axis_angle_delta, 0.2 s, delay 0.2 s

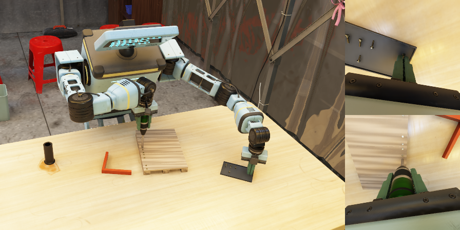R 324 22 156, 0 0 -100, 1 -100 0, 38. L 633 439 15, 0 0 -100, 57 82 0, 2. Base. Camera 1657 -544 1150, -74 40 -54, 42 90 9

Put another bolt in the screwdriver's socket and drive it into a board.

right position: 0.0 0.0 -0.4; rotation: 0.02 -0.99 -0.14 0.2; gripper: 0.0
left position: -0.3 -1.6 1.8; rotation: -0.01 -0.02 1.00 5.7; gripper: 0.0
